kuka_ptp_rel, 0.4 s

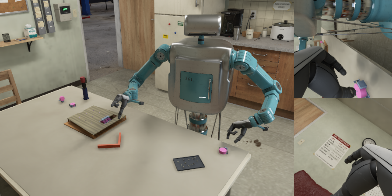R joints -2 44 -8 119 -51 -25 89, 537 -330 256, 88 0 -48, 48 0 88, 72, tips 15 -13 123, 15 105 124, 6 44 74. L joints -33 37 16 121 94 -68 -140, 273 262 64, 63 -32 -71, 46 89 0, 20, tips 15 -22 125, 15 -72 126, 6 -43 74. Torso joints 323. Base. Camera 1551 341 899, -82 -39 -43, -42 91 -3

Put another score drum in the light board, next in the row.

R: PTP_REL {A1 -0.05, A2 -0.01, A3 0.04, A4 0.04, A5 -0.03, A6 0.01, A7 0.02}
R: GRIP(72.3)
L: PTP_REL {A1 4.96, A2 -1.35, A3 -5.82, A4 -4.63, A5 -2.81, A6 1.53, A7 -1.12}
L: GRIP(19.7)
